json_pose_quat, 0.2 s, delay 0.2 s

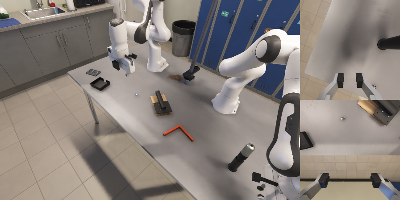R 577 -130 305, 0 0 -100, 0 100 0, 80. L 544 735 126, 15 -35 -92, -92 -39 0, 24. Camera 1023 556 841, -51 -51 -69, -72 69 2
{"right": {"position": [0.577, -0.130, 0.305], "rotation": [0.002, -0.001, 1.000, 0.000], "gripper": 0.080}, "left": {"position": [0.544, 0.735, 0.126], "rotation": [0.107, 0.817, -0.542, 0.163], "gripper": 0.024}}

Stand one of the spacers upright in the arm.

{"left": {"position": [0.468, 0.783, 0.090], "rotation": [0.152, 0.743, -0.627, 0.179]}}
